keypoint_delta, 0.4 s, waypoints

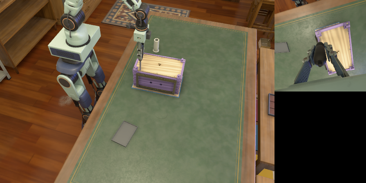R 15 949 1068, -2 100 1, 29 0 96, 30. Base. Camera 2000, 0 77 64, 100 1 0

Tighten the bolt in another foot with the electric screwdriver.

R499496500509500528493500472 B500500500
